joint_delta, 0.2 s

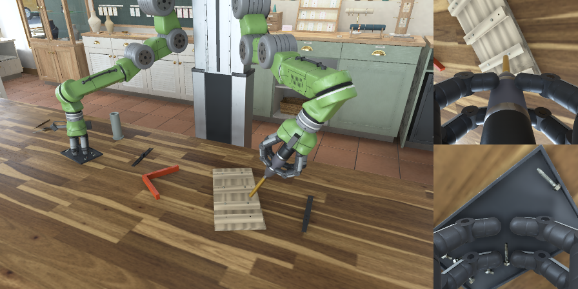R joints 22 -22 85 17 27 -93 142, 455 -355 0, 3 -3 -100, -73 -68 0, 7, tips 18 -12 130, 18 12 130, -18 12 130, -18 -12 130. L joints 39 28 57 7 77 -143 -74, 508 432 167, -3 -47 -88, 8 88 -47, 13, tips 19 15 130, 18 -14 131, -18 -12 131, -18 14 131. Torso joints 714. Base. Camera 1195 603 589, -80 -39 -46, -43 90 -1

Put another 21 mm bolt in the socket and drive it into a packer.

R500499499501499502499493t500503498i500494497m500495498r500505498 L500500503499501499501487t500495498i502512491m502508497r502485489 B500500500
